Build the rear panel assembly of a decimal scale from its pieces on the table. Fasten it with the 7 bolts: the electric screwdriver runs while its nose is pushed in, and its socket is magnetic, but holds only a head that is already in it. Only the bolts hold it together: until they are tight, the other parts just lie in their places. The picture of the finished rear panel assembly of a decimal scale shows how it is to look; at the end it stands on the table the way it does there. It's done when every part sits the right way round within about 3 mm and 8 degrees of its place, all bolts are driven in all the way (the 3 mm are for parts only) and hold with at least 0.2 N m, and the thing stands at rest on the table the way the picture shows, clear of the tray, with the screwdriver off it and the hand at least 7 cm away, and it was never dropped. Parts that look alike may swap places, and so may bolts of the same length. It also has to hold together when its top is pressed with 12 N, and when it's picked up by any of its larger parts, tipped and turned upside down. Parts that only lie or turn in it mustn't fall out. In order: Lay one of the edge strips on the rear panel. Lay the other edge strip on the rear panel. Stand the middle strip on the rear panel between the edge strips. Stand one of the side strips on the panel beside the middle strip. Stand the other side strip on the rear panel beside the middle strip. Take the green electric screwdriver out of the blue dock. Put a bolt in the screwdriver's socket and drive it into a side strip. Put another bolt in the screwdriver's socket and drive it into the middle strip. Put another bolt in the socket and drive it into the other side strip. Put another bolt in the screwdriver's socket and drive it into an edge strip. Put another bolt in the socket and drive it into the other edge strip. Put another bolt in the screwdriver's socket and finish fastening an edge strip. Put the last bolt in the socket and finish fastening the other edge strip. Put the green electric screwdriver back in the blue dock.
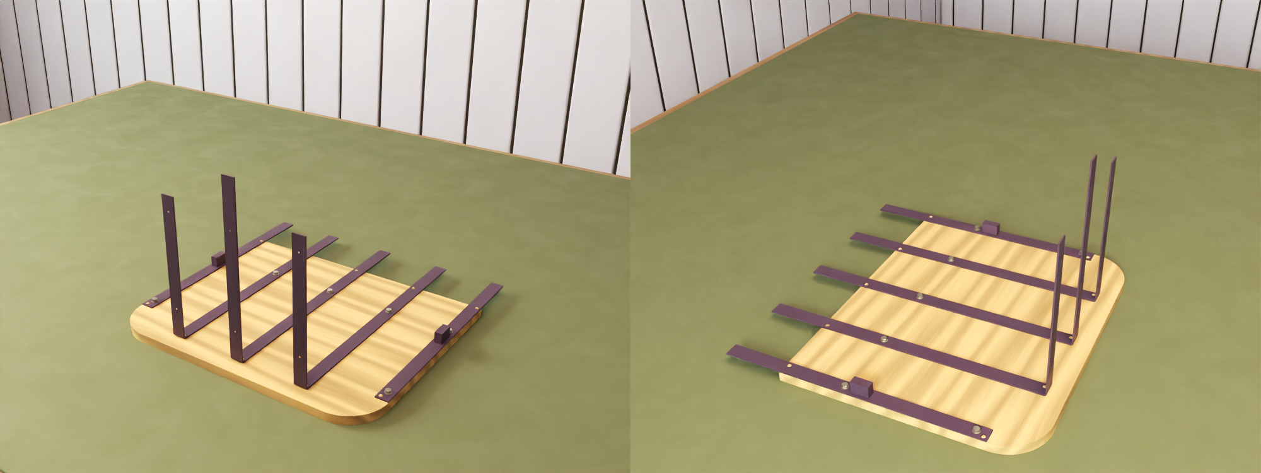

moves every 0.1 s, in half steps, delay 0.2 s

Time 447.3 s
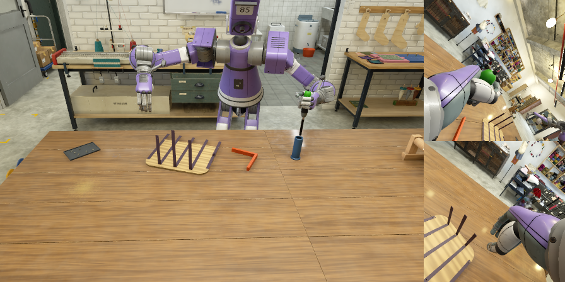C530 R437627540500600499509499400021t515529624i521565625m504565625r488566622e416606631 L591618555400499495495502600000t535437603i520463568m505464567r491467561e647638654

L444502442503520483500
L432516435503522480500r500490491e539442382
L430518439505518482500
L433512448505512485500
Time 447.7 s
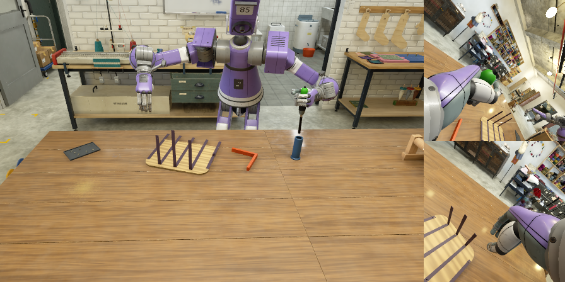C530 R437627541500600499509500400021t515529624i521565625m504565625r488566622e416606631 L584615548400506505505501600000t535437603i520463568m505464568r491467561e654631639

L433498454506506489500i501491490
L433484456509502492500r499491491e493468418
L430468462509496494500e481490426
L423452469507492499500
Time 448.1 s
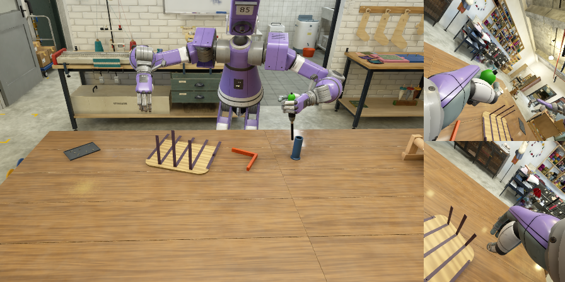C530 R437627540500600500509500400021t515529624i521565625m504565625r488566622e416606631 L569617537403515517516496599000t535437603i520463568m505464568r491466561e657619617

L416438476504490504500r499490492
L414436483501490510500
L412440493495492515500
L417446500488492517500
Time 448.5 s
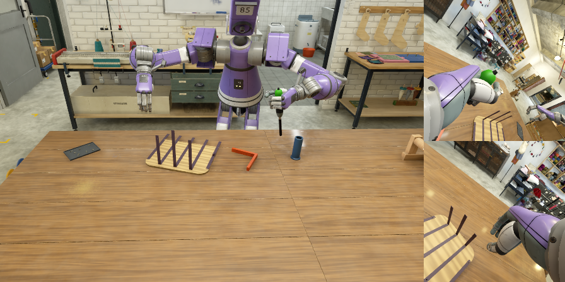C530 R437627540500600500509500400021t515529624i521565625m504565625r488566622e416606631 L553608530402514514513491599000t535436603i520463568m505464568r491466562e652617601

L426454504486494517500i501491489
L442464506488496514500
L463476505491498511500
L483490503
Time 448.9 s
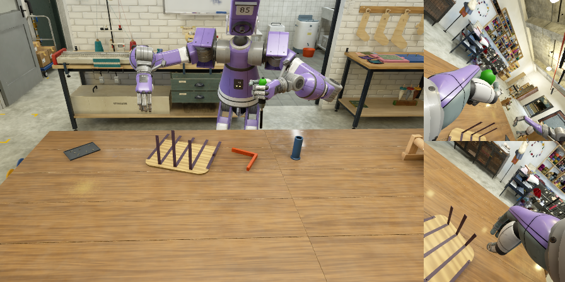C530 R437627540500600500509500400021t515529624i521565625m504565625r488566622e416606631 L536597529400503509508498600000t535436603i520462568m505464567r490466562e642624590

Lm500492493
hold
hold
hold
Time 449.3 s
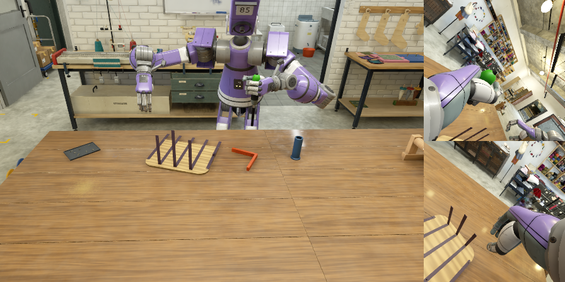C530 R437627540500600499509500400021t515529624i521565625m504565625r488566622e416606631 L531594529400498508508502600000t535436603i520462568m505464567r490466562e637629587

Lr500491491
hold
hold
hold
Lr499491490
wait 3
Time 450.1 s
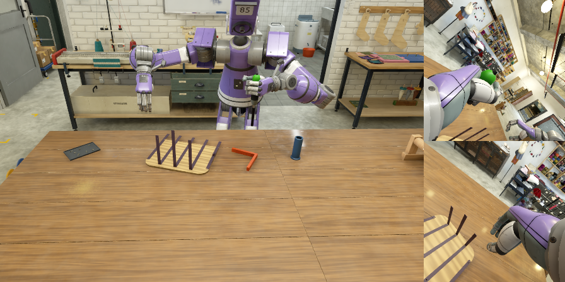C530 R437627540500600500509500400021t515529624i521565625m504565625r488566622e416606631 L531594529400498508508502600000t535436603i520462568m505463568r491466562e637629587

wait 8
Lm500493492
hold
Lr499491491
hold
hold
hold
Li500491488r500491491
hold
hold
hold
Li501491489
hold
hold
Li502491489m501493492
hold
hold
hold
Lr499491492
B501498500
Lm500492492 B503494500
B505489500
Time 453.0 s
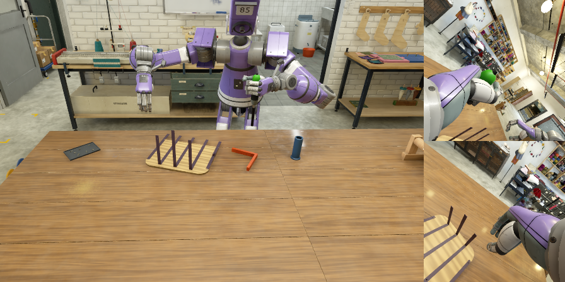C530 R437627540500600499509500400021t515529624i521565625m504565625r488566622e416606631 L531594529400498508508502600000t535436603i520462568m506464567r491466562e637629587

B508485500
B510481500
Lm500492493 B512477500
B514473500
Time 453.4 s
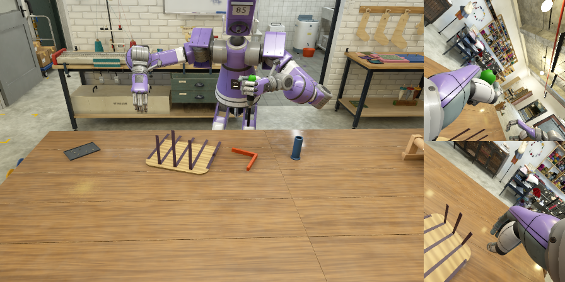C530 R432627539500600499509499400021t515529624i521565625m504565625r488566622e412606630 L526593528400498508508502600000t535436603i520462568m506464567r490466562e632629586

B516470500
B517468500
Lr500491491 B518466500
B518464500
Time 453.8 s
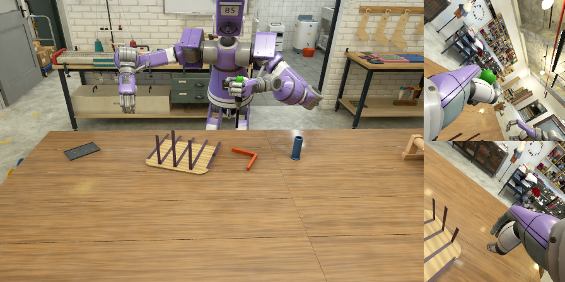C530 R419627535500600499509499400021t515529624i521565625m504565625r488566622e400606626 L513594524400498508508502600000t535436603i520462568m506464567r490466562e620629582

B519462501
Li501491489m499492493 B520462501
Lr499491491 B520462500
B519462500
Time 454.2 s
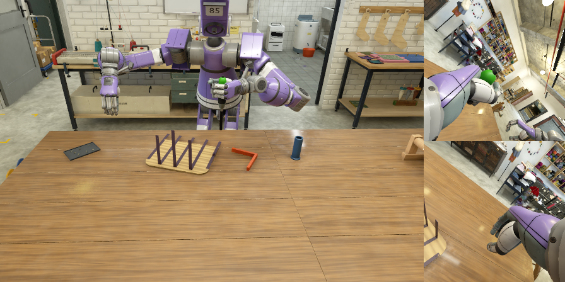C530 R402627529500600499509499400021t515529624i521565625m504565625r488566622e384606621 L496594518400498507507502600000t535436603i520462568m506463567r491466562e604629577

B519464500
Lm500493492 B518466500
B517467500
B516469500
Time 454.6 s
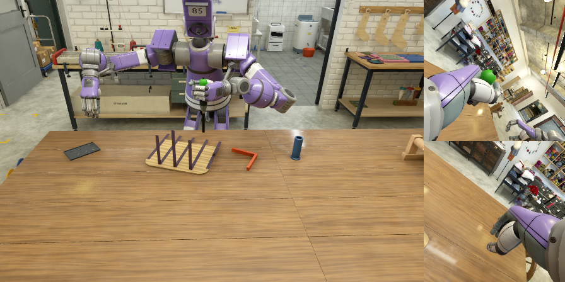C530 R385627524500600499509499400021t515529624i521565625m504565625r488566622e366606615 L479593513400498508507502600000t535436603i520462568m505463568r490466562e587629572

B515472500
Lm501493492 B512476500
B510480500
B508484500
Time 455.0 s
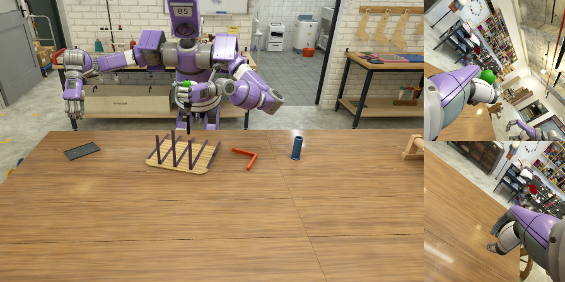C530 R371627519500600500509500400021t515529624i521565625m504565625r488566622e352606611 L465594508400498507507502600000t535436603i520462568m505463568r490466562e572629567

B506488500
B504492500
hold
hold
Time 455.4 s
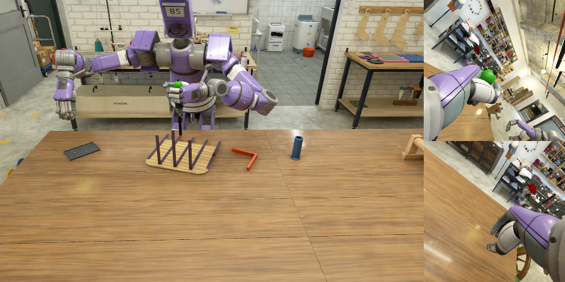C530 R364627517500600500509500400021t515529624i521565625m504565625r488566622e344606608 L458594506400498507507502600000t535436603i520462568m506463568r490466562e564629565

hold
hold
Lm500493491
hold
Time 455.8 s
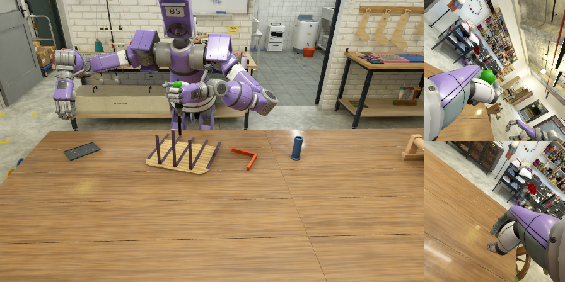C530 R365627517500600499509500400021t515529624i521565625m504565625r488566622e343606608 L458594506400498507507502600000t535436603i520462568m506463568r490466562e564629564

hold
hold
Lm500492493
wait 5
Lr500491490
hold
hold
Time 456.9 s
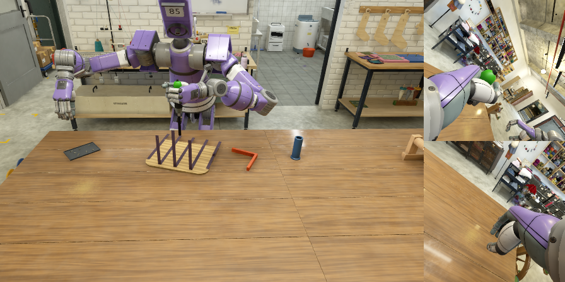C530 R364627517500600499509500400021t515529624i521565625m504565625r488566622e343606608 L458594506400498507507502600000t535436603i520462568m506464567r491466562e564629564

hold
Lm500492493
hold
Lr499491491
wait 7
Rt500495501i500507502m500495497r500498499
Rt499482502i498521503m501483484r500486491
Rt500470501i496529501m501480467r502475473
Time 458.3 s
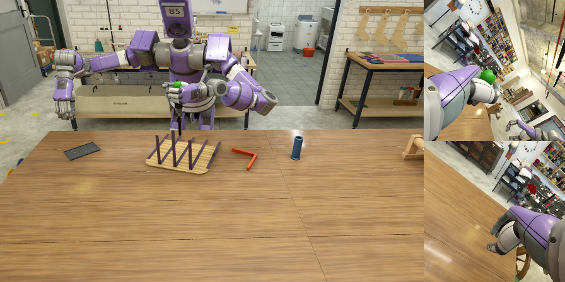C530 R364627517500600499509500400021t515529625i521565625m504565625r488566621e343606608 L458594506400498507507502600000t535436603i520462568m506463568r491466561e564629564

Rt501469498i495530496m501487461r502477455
Rt501477496i498520496m500496470r502491461
Ri498510497m501499487r500502478 Lr500491492
Rm501499494r500501491
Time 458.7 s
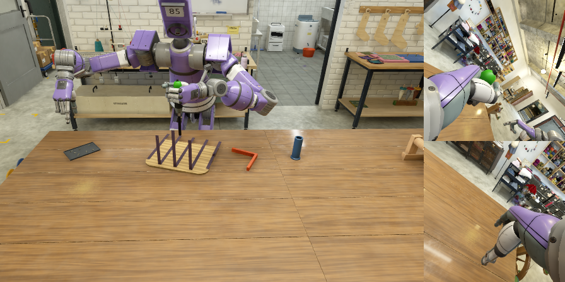C530 R364627517500600499509500400060t515496625i516599626m505544585r490538582e343606608 L458594506400498507507502600000t535436603i520462568m506463568r491466561e564629564

Rm501500496r500500495 Li501491488m499492493
hold
hold
Lm500493492
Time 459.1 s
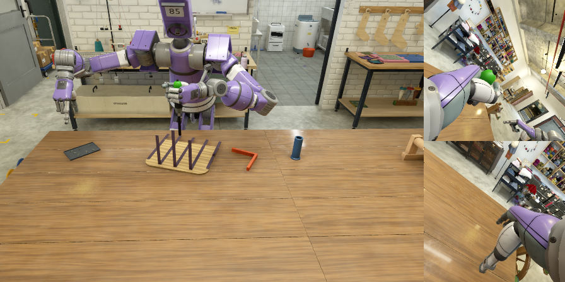C530 R364627517500600499509500400071t515488623i515605624m506543575r490540567e343606608 L458594506400498507507502600000t535436603i520462568m505463568r491466562e564629564

hold
Lr499491491
hold
hold
hold
Li501491489m501493492
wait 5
Lm500493491
hold
hold
hold
Lm500492493
hold
hold
hold
hold
Li502491489
hold
hold
Lm500492493
hold
Li501491489
hold
Lm500492493
R499504501500498500500t500509502i500491502
R487522504503492503500t500514502i500486502
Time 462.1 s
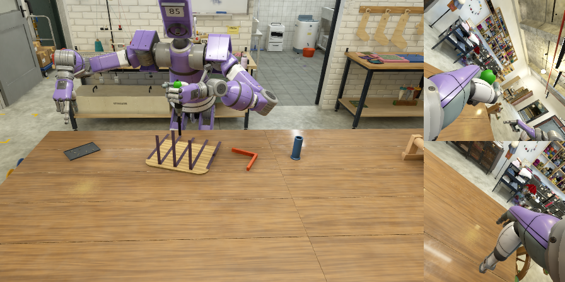C530 R364627517500600499509500400071t515488623i515605624m506544574r490540566e343606608 L458594506400498507507502600000t535436603i520462568m506464567r490466562e564629564

R476542507504484504500t500515499i500485497
R464564509507476507500t500511493i500489492
R457580513507470510500t500510487i500490485
R456586518508468511500t500510485i501489486
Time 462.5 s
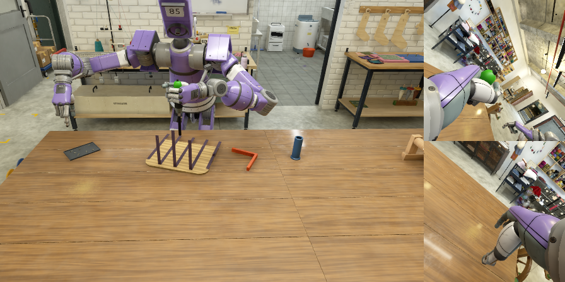C530 R361633518497600502518502402047t515504624i515588623m506544574r490540566e343607609 L458594506400498507507502600000t535436603i520462568m506463568r490466562e564629564

R457586522508466511500t501511489i501490491
R461586523508464511500t501513494i501490497
R468580528507464510500t501510498i501490500
R473574535507464507500t501510499i501489500
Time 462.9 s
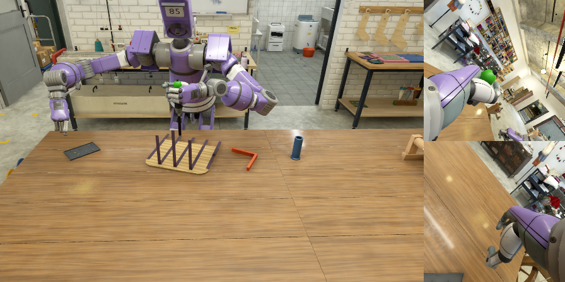C530 R351651522488599506540510409026t516518608i516574608m506544574r490540566e343610613 L458594506400498507507502600000t535436603i520462568m506463568r490466562e564629564

R472570543504464504500i501495500 Lm499493492
R464570552501466496500i501496500
R454572556499468487500t500501500i500499499
R448568550496472482500t500499499i501493498m500500499r500500499
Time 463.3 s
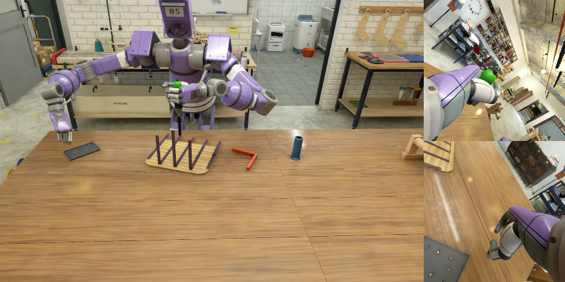C530 R345667530483598506563516424009t517529606i518564608m507544574r490540566e343612616 L458594506400498507507502600000t535436603i520462568m505463568r490466562e564629564

R451564544495478480500t501506496i502488494m500500497r500500497 Lm500493492r500491491
R460552536495484483500t501511495i502487494m500500497
R471536525496488487500t501509497i501494497m500500497r500500497
R486516511499494493500t499497503i498510505m500500502r500500503
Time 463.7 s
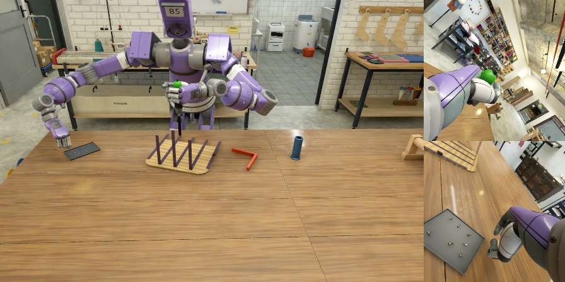C530 R335682541495600501577504436001t518533604i519554604m507544572r490540564e344617618 L458594506400498507507502600000t535436603i520462568m505463568r491466562e564629564

hold
R500500500r500500503
Rm500500502 Lm501493492
hold
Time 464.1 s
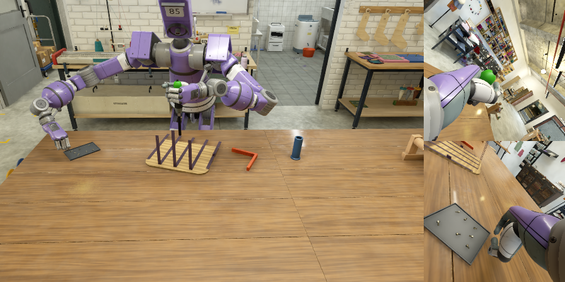C530 R332685543500600499579499439004t517533605i518560607m507543573r490540566e346620616 L458594506400498507507502600000t535436603i520462568m505464567r491466562e564629564

hold
hold
Lm500492493
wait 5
Li501491489
hold
Lm499492493
hold
hold
Lr499491492
hold
hold
Lm500493492
Lr499491491
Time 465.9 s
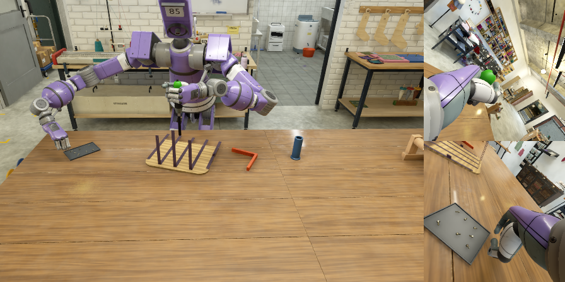C530 R332685543500600500579500439005t517532606i518562608m507543575r490540566e346620616 L458594506400498507507502600000t535436603i520462568m505463568r490466562e564629564

hold
hold
Lm501492492
hold
hold
hold
Lr500491491
hold
hold
hold
hold
hold
Lm500492492
hold
hold
Lm499492492
hold
hold
Lr499491491
Lm500492493
hold
hold
hold
hold
hold
Lm501493492
hold
hold
hold
hold
Lm500492493
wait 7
Lr500491490
hold
Lm499492493
hold
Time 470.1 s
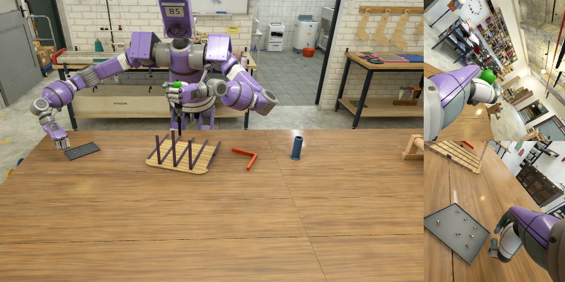C530 R332685543500600500579500439005t517532606i518562608m507543575r490540566e346620616 L458594506400498507507502600000t535436603i520462568m506464567r491466562e564629564

hold
Li502491488
Lr499491491
hold
Lm500493492
hold
Li501491489
hold
hold
Lm501493492r500491492
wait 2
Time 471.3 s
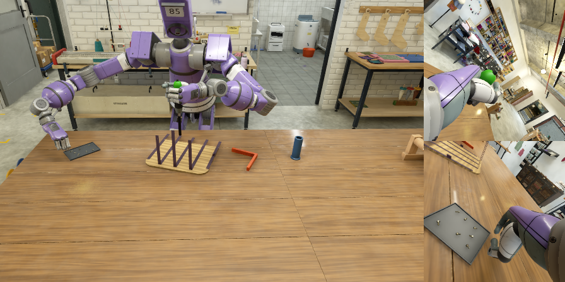C530 R332685543500600500579500439005t517532606i518562608m507543575r490540566e346620616 L458594506400498507507502600000t535436603i520463568m505463568r490466561e564629564

hold
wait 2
Lm500492493
hold
hold
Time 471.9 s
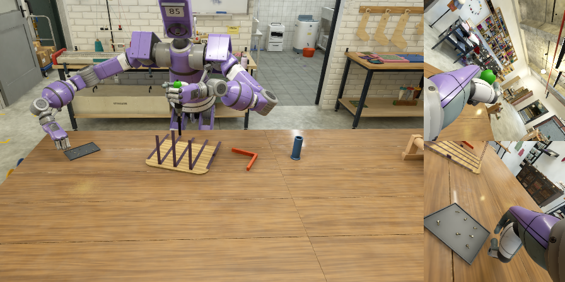C530 R332685543500600500579500439005t517532606i518562608m507543575r490540566e346620616 L458594506400498507507502600000t535436603i520462568m506464567r491466562e564629564

Lm499492493r499491491
hold
hold
hold
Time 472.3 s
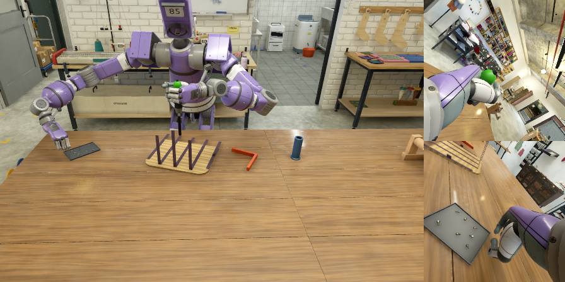C530 R332685543500600500579500439005t517532606i518562608m507543575r490540566e346620616 L458594506400498507507502600000t535436603i520463568m505463568r491466562e564629564

hold
hold
hold
hold
hold
Lm500493492
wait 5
Lm501492493r499491490
hold
hold
Li501491490
hold
Lm500493492
hold
hold
Lm499493492
R508494500500496500500
R524484499499490501500
R542476498496482501500e491482514 Li501490490
R558472500493474501500
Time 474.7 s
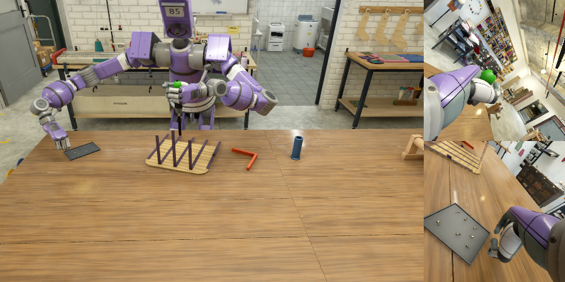C530 R333684543500600500580500440005t517532606i518562608m507543575r490540566e345620616 L458594506400498507507502600000t535436603i520463568m505463567r490466562e564629564

R564476502494468500500 Lr500492489
R564488508496466499500
R555514519497466497500 Lm500492493
R538546536503466494500
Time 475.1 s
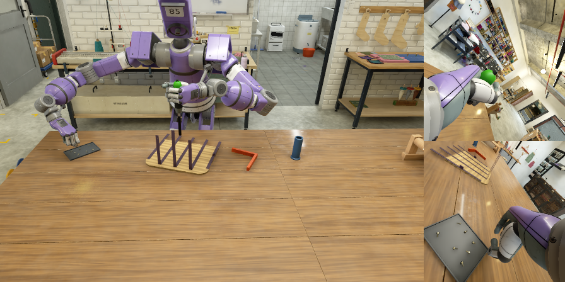C530 R344679543499600496589499455005t517532606i518562608m507543575r490540566e344616619 L458594506400498508507502600000t535436603i520462568m505464567r490466562e564629564

R526556541506468492500
R521544536504470490500
R518528527503474492500 Lr500491491
R514516517503480494500
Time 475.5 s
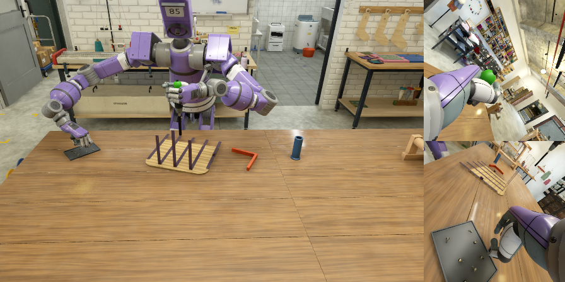C530 R353686549503600497598496478005t517532606i518562608m507543575r490540566e345620619 L458594506400498507507502600000t535436603i520462568m505464567r491466561e564629564

R510508510501488496500 Li501491489m501492493
Lr499491491
hold
hold
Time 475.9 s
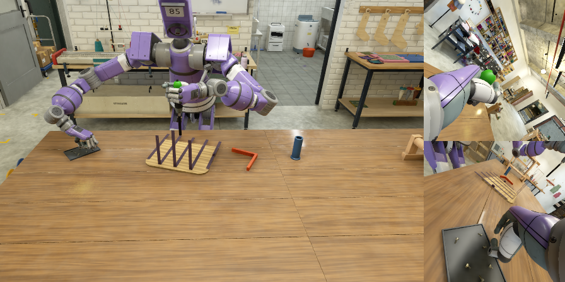C530 R356690553508600499599492493005t517532606i518562608m507543575r490540566e347623617 L458594506400498507507502600000t535436603i520462568m505463567r491466561e564629564

hold
hold
Lm500493492
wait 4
Lm499492493
hold
Li502491489
Lr499491492
hold
hold
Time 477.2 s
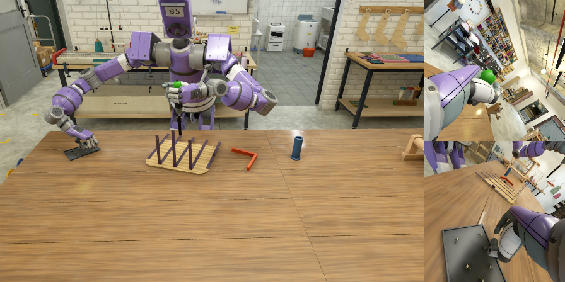C530 R356690553509600499599491493005t517532606i518562608m507543575r490540566e347623617 L458594506400498507507502600000t535436603i520462568m505463568r491466561e564629564

hold
Lr500491491
Lm500493492
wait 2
Li501491488
Lm501492493
hold
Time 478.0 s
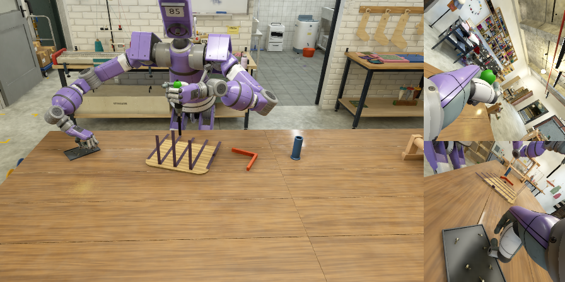C530 R356690553509600499599491493005t517532606i518562608m507543575r490540566e347623617 L458594506400498507507502600000t535436603i520462568m505464567r491466562e564629564

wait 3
Li501491489
Lm500492493
hold
Lm499493493r499491490
hold
hold
Lm500493492
hold
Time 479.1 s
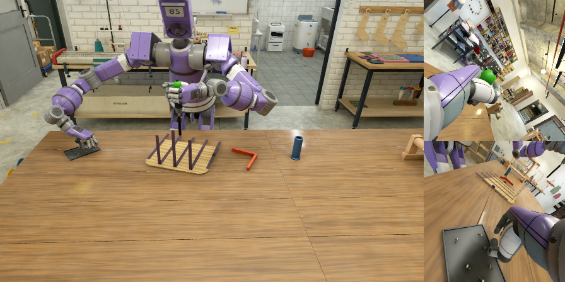C530 R356690553509600499599491493005t517532606i518562608m507543575r490540566e347623617 L458594506400498507507502600000t535436603i520463568m505463567r491466562e564629564

hold
hold
hold
Li501491490
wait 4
R500502503 Lr499492490
R501506516500506500500
R502510528500512500500
R502514534500514500500
R502518531500512500500
R503522517
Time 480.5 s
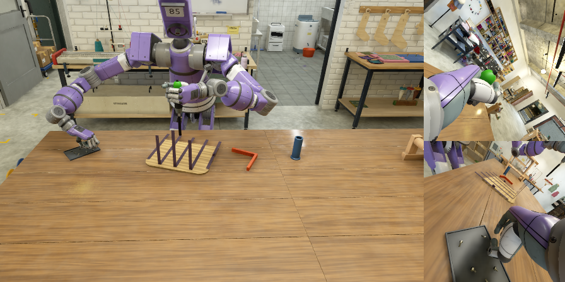C530 R357692556508600499599492489005t517532606i518562608m507543575r490540566e346622621 L458594506400498508507502600000t535436603i520463568m505463567r490466562e564629564

R501522507500502500500
R501514501
hold
Lm501492493r500492489
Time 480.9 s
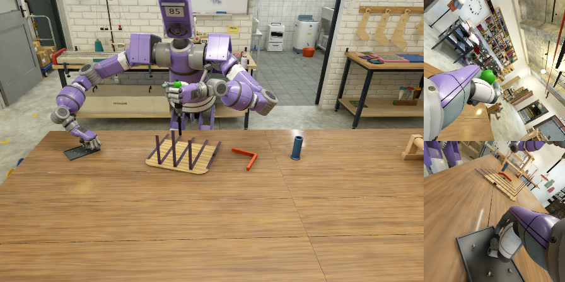C530 R357696560508600498598492484005t517532606i518562608m507543575r490540566e345621625 L458594506400498507507502600000t535436603i520463568m505463567r490466562e564629564

hold
hold
hold
hold
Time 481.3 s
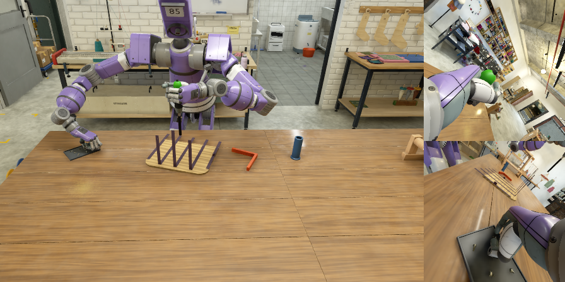C530 R357697560508600498598492484005t517532606i518562608m507543575r490540566e345621625 L458594506400498507507502600000t535436603i520463568m506463567r491466561e564629564

hold
R500502500 Li502490490m500492493
Lr499491490
R500504500
R500504500 Lm499493492
R500500500 Li501491490r499491491
hold
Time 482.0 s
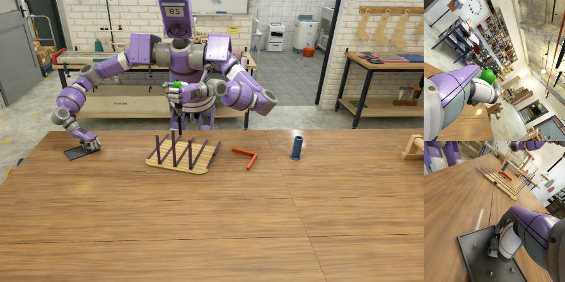C530 R357697560508600498598492484005t517532606i518562608m507543575r490540566e345621625 L458594506400498507507502600000t535436603i520462568m505463568r491466561e564629564

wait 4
Lr500491492
hold
hold
hold
R500502500 Li501491490
R500504500t500504500i500495500 Lr499491492
Lm500493492
Ri500495500
Rt500502501i500495500
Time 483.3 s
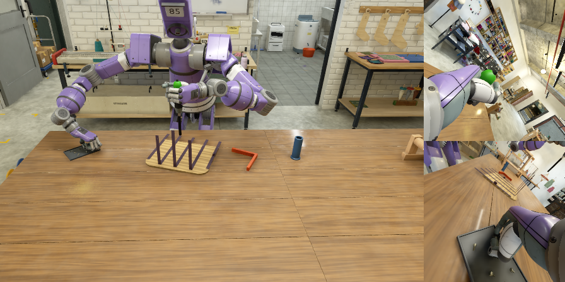C530 R357697560508600498598492484002t517534606i518559608m507543575r490540566e345621625 L458594506400498507507502600000t535436603i520462568m505463568r491466562e564629564

hold
Rt500502501i500495500
Rt500502500
Rt500502500i500497500
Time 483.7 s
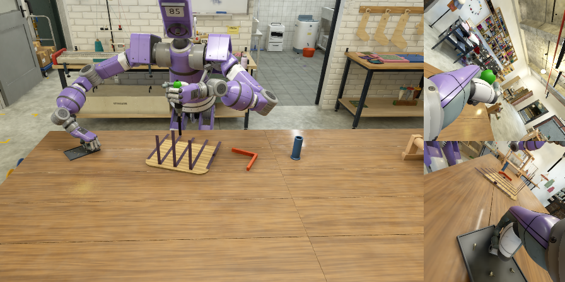C530 R357697560508600498598492484000t517537606i519554608m507543575r490540566e345622625 L458594506400498507507502600000t535436603i520462568m505463568r491466562e564629564

Rt500504500 Lr499491490
Rt500500499i500499499
Rt501502498i501496498m500500498r500500498
Rt501503498i501495497m500500497r500500497
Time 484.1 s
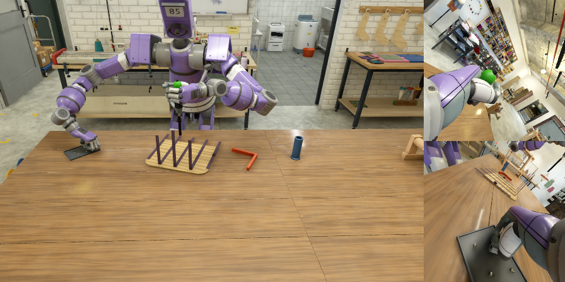C530 R357697560508600498598492484000t517539607i519552608m507543575r490540566e345621625 L458594506400498507507502600000t535436603i520462568m505463567r490466562e564629564

Rm500500497r500500497 Lm501493492
Rm500500497r500500497
Rm500500497r500500497
Rm500500497r500500497
